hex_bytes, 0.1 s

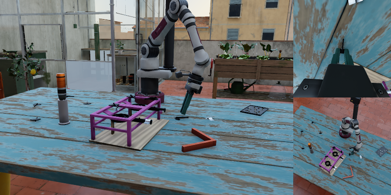R 168 329 1076, -31 95 -4, 11 0 -99, 12. Camera 364, 0 24 97, 100 -1 0

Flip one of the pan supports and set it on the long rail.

80B808830800800800D90
